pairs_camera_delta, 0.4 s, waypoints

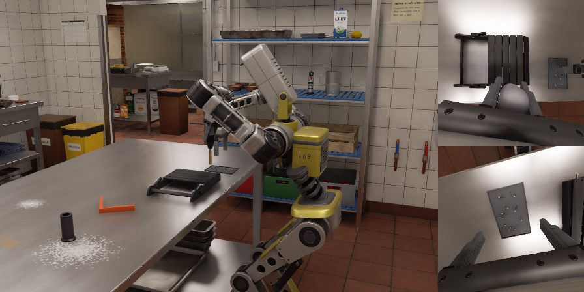R 10 22 2199, 1 97 24, -38 23 -90, 105. L -46 -39 1937, -34 83 44, 56 -20 81, 34. Base. Camera 653, -1 -97 -24

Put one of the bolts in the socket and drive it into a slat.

R: position x=+0 y=-1 z=+0 | L: position x=+30 y=+2 z=+58 rotation rx=+0.5 ry=-0.5 rz=-0.1 grip=-10 | base forward=+0 left=+0 turn_left=+0.0
